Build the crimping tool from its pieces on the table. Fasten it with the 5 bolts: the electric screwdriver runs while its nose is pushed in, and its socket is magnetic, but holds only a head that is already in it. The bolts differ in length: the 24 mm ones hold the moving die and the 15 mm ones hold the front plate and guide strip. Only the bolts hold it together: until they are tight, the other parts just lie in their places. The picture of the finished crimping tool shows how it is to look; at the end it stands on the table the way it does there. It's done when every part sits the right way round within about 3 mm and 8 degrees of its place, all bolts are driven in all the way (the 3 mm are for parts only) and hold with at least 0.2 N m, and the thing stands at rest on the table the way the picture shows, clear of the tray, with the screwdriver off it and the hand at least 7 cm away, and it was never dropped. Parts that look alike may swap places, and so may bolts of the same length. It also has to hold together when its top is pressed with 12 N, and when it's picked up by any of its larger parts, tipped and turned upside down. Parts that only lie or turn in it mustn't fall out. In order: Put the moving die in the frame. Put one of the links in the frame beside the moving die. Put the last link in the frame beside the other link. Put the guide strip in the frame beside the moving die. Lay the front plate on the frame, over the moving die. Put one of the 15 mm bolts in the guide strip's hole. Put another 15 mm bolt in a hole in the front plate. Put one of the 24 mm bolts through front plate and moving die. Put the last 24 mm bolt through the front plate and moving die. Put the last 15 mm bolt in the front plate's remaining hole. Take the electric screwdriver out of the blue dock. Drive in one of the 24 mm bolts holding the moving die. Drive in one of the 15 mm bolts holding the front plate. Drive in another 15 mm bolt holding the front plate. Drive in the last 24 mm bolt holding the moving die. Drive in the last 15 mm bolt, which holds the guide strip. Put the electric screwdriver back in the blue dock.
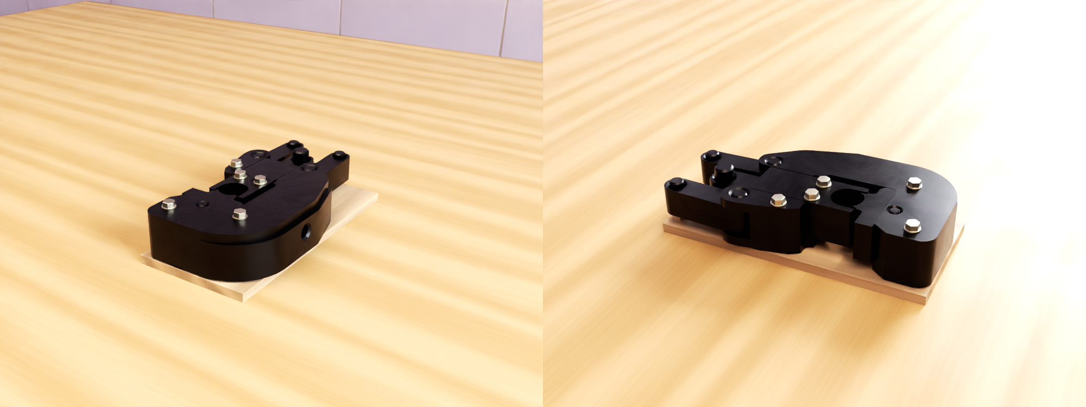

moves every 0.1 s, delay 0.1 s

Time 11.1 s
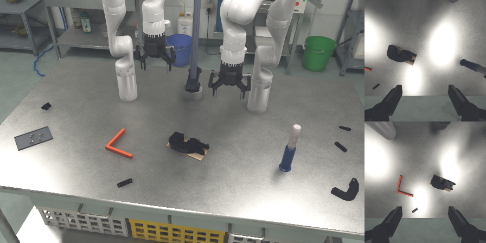C540 R478659512500600498599500488085e435571577 L547671488502600500599498487085e596573547

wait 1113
R499500500 L501500499
R494502500500502499500 L505502496
R486505500500504499500 L510506491
R475509499499506498500 L519510484
R466512500499508497500 L527513477
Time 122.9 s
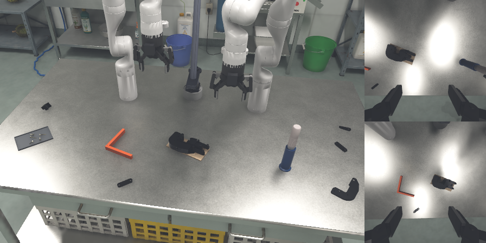C540 R474661512501600498599499484085e433570580 L549673486502600500599498487085e596573545

R457514499499511496500 L534515470
R451516499499513496473 L537517467
R448517500499514495500 L539518466
R448517501500514495500 L540519467
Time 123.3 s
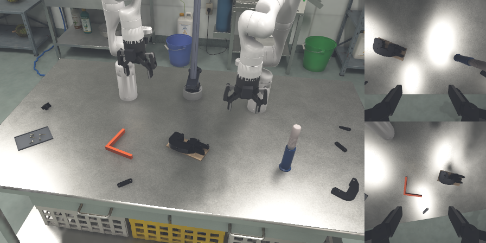C540 R456667512505600496595493468077e431569588 L564679474502600500599498487085e601576538

R449518503500514495500 L539520467
R449518504500514495500 L538520468
R449518505500514495500 L533517471
R449519506500514495500 L528514475
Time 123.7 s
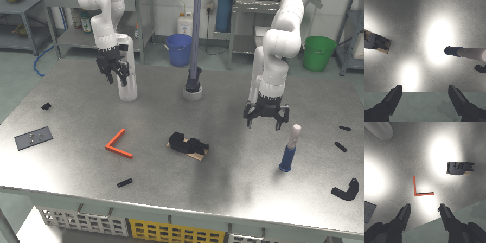C540 R434675513512599494586487450058e430569590 L580687461502600500599499487085e607580528

R451520508501514495500 L520510481
R451520509501515495500 L514507489
R451519511501515495500 L505503495
R451519512501514495500
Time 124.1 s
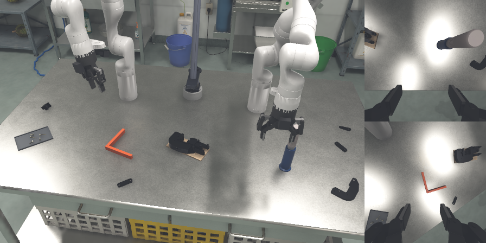C540 R414683517518598493572481433058e426570585 L588691454501600500599499487085e609583524

R452519514502514494500
R454519515502514494500
R459517514502513495500e473506487
R465515513502511496500e469506494
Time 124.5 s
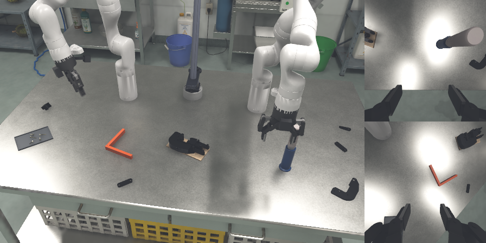C540 R394691522525596491555478420058e417572578 L588691454502600500599498487085e609583524

R466515514502511496500e467507497
R462517517502512495500e462509497 L501500500
R458520521503514494500
R456521523504514494500e455515497
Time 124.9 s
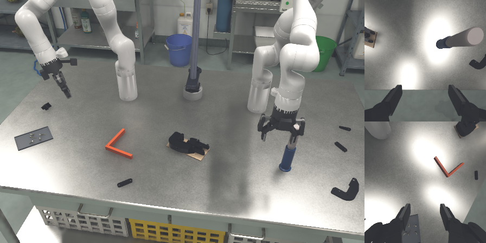C540 R379698529530595489540478411058e402576576 L588691454502600500599498487085e609583524

R456521524504514493500
R458521525504514493500e451520508
R459521527504515494500e450521518
R460521528504514494500e450524526
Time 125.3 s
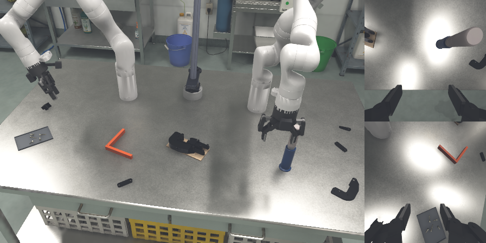C540 R362707539537592488518481404058e382583578 L588691454502600500599498487085e609583524

R460521530504514493500e452527527
R462520532505514493500
R463519533505513493500
R464520534505513493500
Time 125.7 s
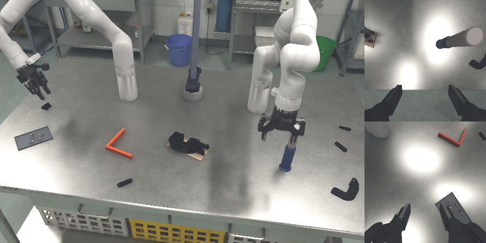C540 R346715552543589486497486401058e364595586 L588691454502600500599498487085e609583524

R464521535506513493500
R467522533506512494500
R471522530505510495500
R478522525504508495500
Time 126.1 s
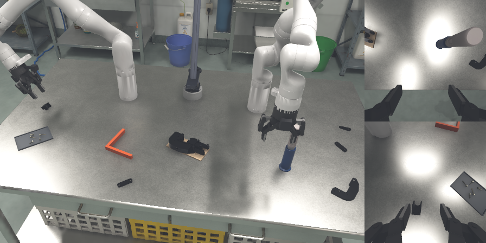C540 R331723566549586485478495403058e351608591 L588691454502600500599498487085e609583524

R485519517503505497500
R493514508501503499500
R497509503
R499504500500500500500
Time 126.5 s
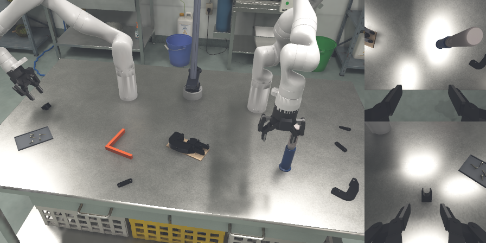C540 R326730572551584484471499404058e345615593 L588691454502600500599498487085e609583524

R500501499
hold
hold
hold
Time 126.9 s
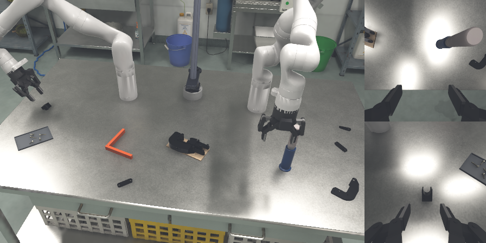C540 R326731572551584484471500404058e345615593 L588691454502600500599498487085e609583524

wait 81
R500501500500500500484
R502504498
R504507496
R507510494
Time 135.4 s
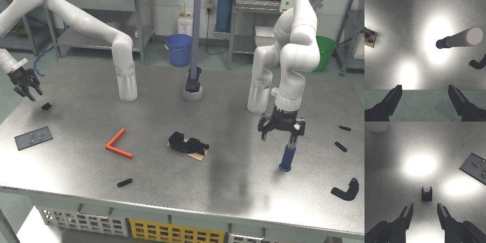C540 R327732572551584484471500404043e345616592 L588691454502600500599498487085e609583524

R508511495
R509513496
R508512497
R507511497
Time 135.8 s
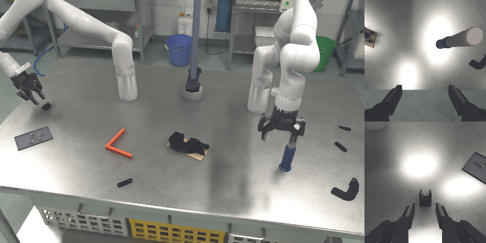C540 R330737570551584484471500404042e345616591 L588691454502600500599498487085e609583524

R505508498
R503506499
hold
R501501500
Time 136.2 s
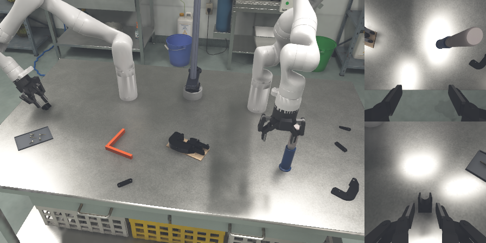C540 R332740569551584484471499404042e344617591 L588691454502600500599498487085e609583524

R501500500500500500460
R500500500500500500460
R500500500500500500460
hold
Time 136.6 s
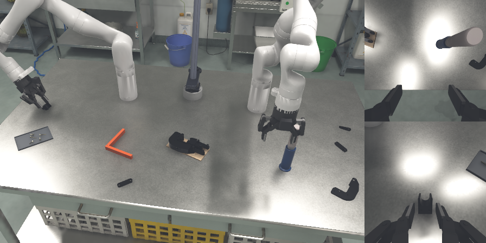C540 R332740569551584484471499404035e344617591 L588691454502600500599498487085e609583524

R500500500500500500490
R501500500501500500490
R500500500501500500490
R500498500500500500500
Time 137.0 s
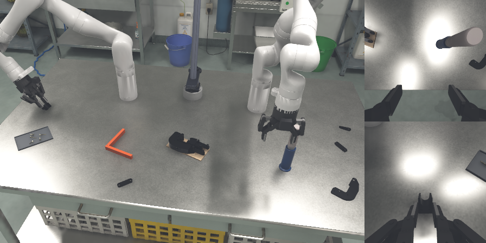C540 R332740569551584484471500404028e344617591 L588691454502600500599498487085e609583524

R500494500
R500487500
R499482500
R499480501
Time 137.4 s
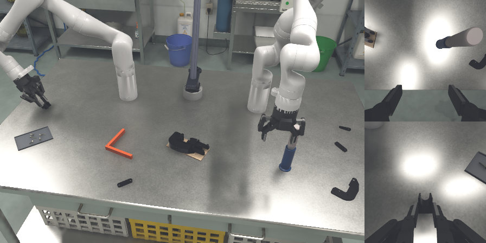C540 R332737569551584484471499404028e346614591 L588691454502600500599498487085e609583524

R499481500
R500485500
R500489500
hold
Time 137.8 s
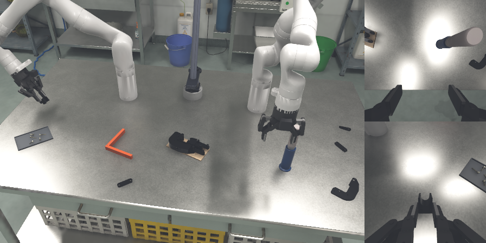C540 R332730569551585484471499404028e349611592 L588691454502600500599498487085e609583524

R500498500
hold
hold
hold
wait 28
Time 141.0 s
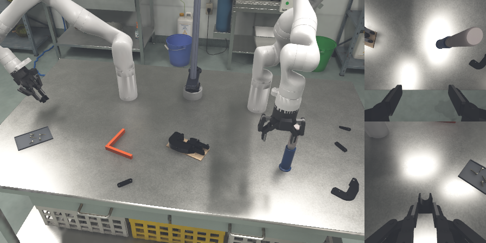C540 R332729569551584484471499404028e349610592 L588691454502600500599498487085e609583524

hold
hold
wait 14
R501500500
R504499498501502500500
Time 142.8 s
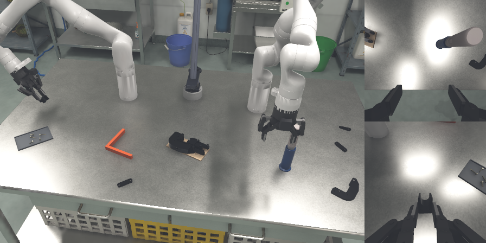C540 R332729569551584484471500404028e349610592 L588691454502600500599498487085e609583524

R509497496503504500500
R517495494506508500500
R523494492508511500500
R530493489509514500500
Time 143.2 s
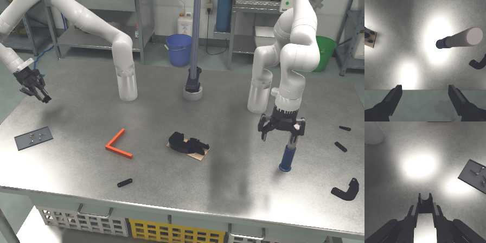C540 R339728567550586485461506408026e353605589 L588691454502600500599498487085e609583524

R534491487510515500500
R536491486511516500481
R499500501500499500500
hold
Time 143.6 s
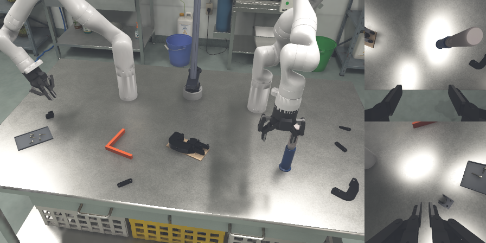C540 R349725562547587487449515416000e362597585 L588691454502600500599498487085e609583524

R486505508
L501500500
R499501501
hold
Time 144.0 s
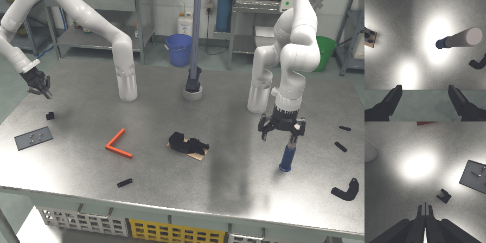C540 R345726564548587486452513413000e359600587 L588691454502600500599498487085e609583524

R500500499499500500500
L500500500
hold
R500500500
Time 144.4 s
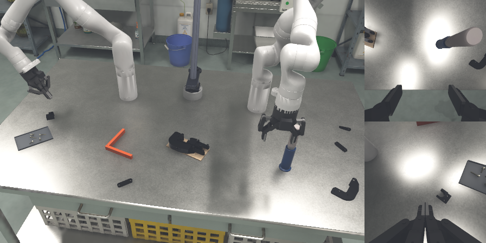C540 R345726564548586485452512413000e359600587 L588691454502600500599498487085e609583524

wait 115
R500500500500499501500
R500499499500498502500
R500498497499495504500
R500498495497492506500
R501498493496489508540
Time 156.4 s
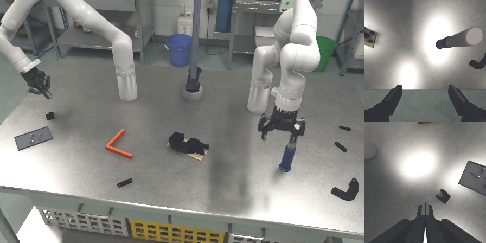C540 R345726564545588487456509411000e361598587 L588691454502600500599498487085e609583524

R501498492496487511540
R501498490497485512540
R501498491497484512540
R500498491498484512524
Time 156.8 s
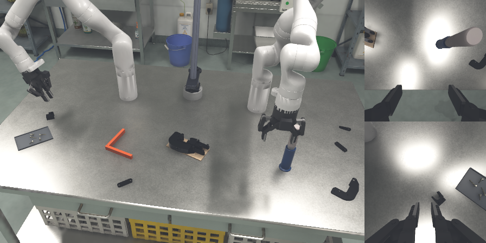C540 R345725560534593489473499404045e368592586 L588691454502600500599498487085e609583524

R500498491498484512500
R501498490499483511500
R501499491499483511500
R501500491500483511500
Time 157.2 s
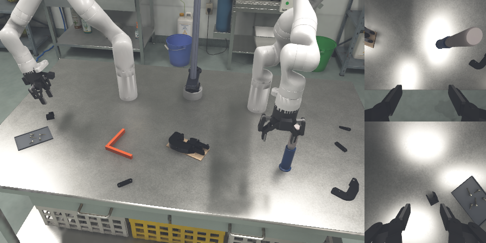C540 R344725556521598493498494400058e375587584 L588691454502600500599498487085e609583524

R500500492501484511500e515491499
R500500491501484511500
R500502492501484510500e508495501
R501506492501486508500
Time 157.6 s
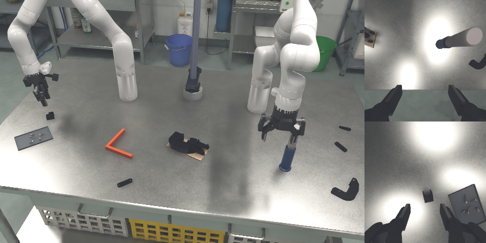C540 R344725552506600497523495403058e380584584 L588691454502600500599498487085e609583524

R500509495502490506500
R500510496501493504500
R501510499
R500507500500499501500
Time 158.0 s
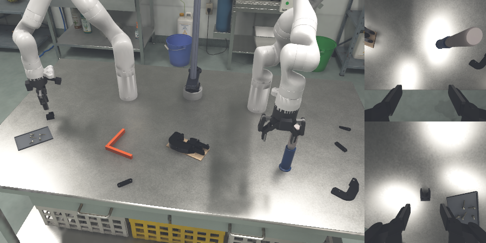C540 R344728550499600499536499407058e379584581 L588691454502600500599498487085e609583524

hold
hold
hold
hold
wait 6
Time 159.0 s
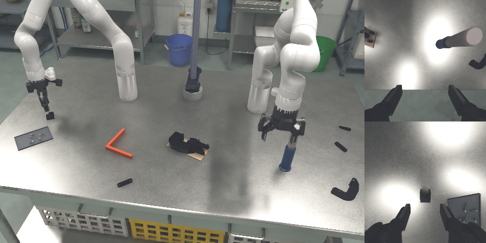C540 R344729550499600499537499407058e379585581 L588691454502600500599498487085e609583524

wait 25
R500501500500500500484
R500504500
R501509500
R501514500
R501517500
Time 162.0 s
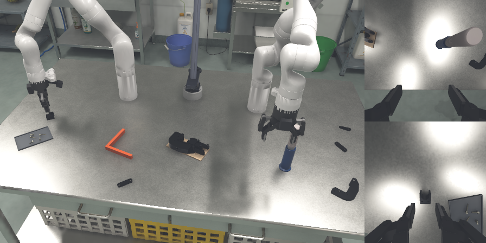C540 R344733550499600499537499407042e377586579 L588691454502600500599498487085e609583524

R501518500
R501517500
R500513500
R500508500
